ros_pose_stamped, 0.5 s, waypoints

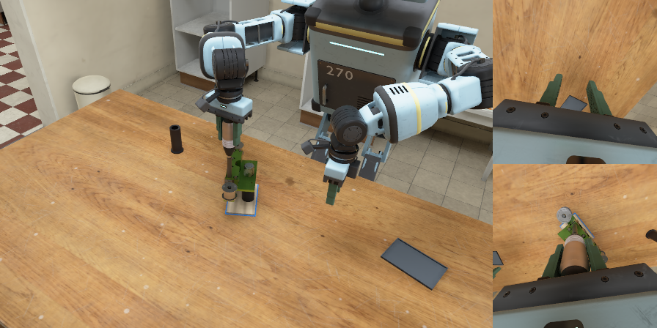R 607 -163 275, -1 0 -100, 1 -100 0, 37. L 557 127 183, -1 0 -100, -99 -10 1, 44. Base. Camera 1327 321 861, -68 -40 -61, -53 85 3
right_pose: {position: {x: 0.6068, y: -0.1633, z: 0.2748}, orientation: {x: -1.000, y: -0.003, z: 0.004, w: 0.000}}
right_gripper: {position: 0.0369}
left_pose: {position: {x: 0.5567, y: 0.1269, z: 0.1827}, orientation: {x: 0.743, y: -0.669, z: -0.002, w: 0.003}}
left_gripper: {position: 0.0445}
base: {forward: 0.0000, left: 0.0000, turn_left: 0.000}

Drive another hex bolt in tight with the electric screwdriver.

right_pose: {position: {x: 0.6041, y: -0.1512, z: 0.2918}, orientation: {x: -1.000, y: -0.002, z: 0.006, w: 0.001}}
right_gripper: {position: 0.0269}
left_pose: {position: {x: 0.5570, y: 0.1269, z: 0.1826}, orientation: {x: 0.743, y: -0.669, z: -0.002, w: 0.003}}
